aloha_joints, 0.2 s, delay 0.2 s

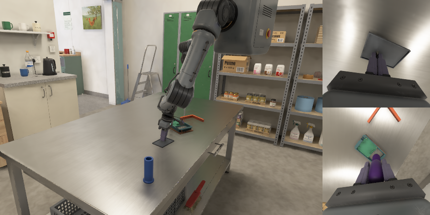R joints 87 26 -113 112 -69 -11 47, 379 -108 261, 0 -1 -100, -79 -61 1, 34. L joints 3 28 -46 89 -29 -63 90, 340 163 17, 16 4 -99, -25 97 0, 6. Torso joints 598. Base. Camera -387 1042 561, 62 -73 -29, -76 -65 3
[0.059, 0.483, -0.802, 1.554, -0.505, -1.103, 1.579, 0.07, 1.525, 0.453, -1.967, 1.952, -1.197, -0.187, 0.814, 0.36, 0.598, 0.000, 0.000, 0.000]

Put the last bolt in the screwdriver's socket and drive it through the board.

[0.060, 0.482, -0.803, 1.553, -0.505, -1.102, 1.578, 0.00, 1.527, 0.454, -1.966, 1.953, -1.199, -0.186, 0.814, 0.26, 0.598, 0.000, 0.000, 0.000]
